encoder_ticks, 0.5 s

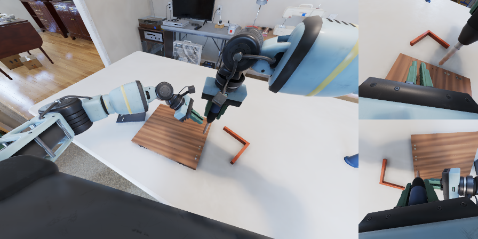R joints 133 19 -95 93 -77 83 -106, 507 -25 950, 1 9 -100, 0 100 9, 32. L joints 99 31 -79 84 111 -50 126, 566 12 836, 0 -79 -61, -100 0 -1, 9. Torso joints 361. Base. Head 14 50. Camera 205 19 1257, 62 16 -77, 24 -97 0
3560,2260,967,3104,1171,2997,837,32,3169,2402,1152,3008,3312,1481,3482,9,361,0,0,2048,2209,2618

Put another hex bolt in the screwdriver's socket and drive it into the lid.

3544,2209,944,3073,1148,3021,855,0,3152,2365,1145,2971,3300,1495,3471,10,361,0,0,2048,2210,2618
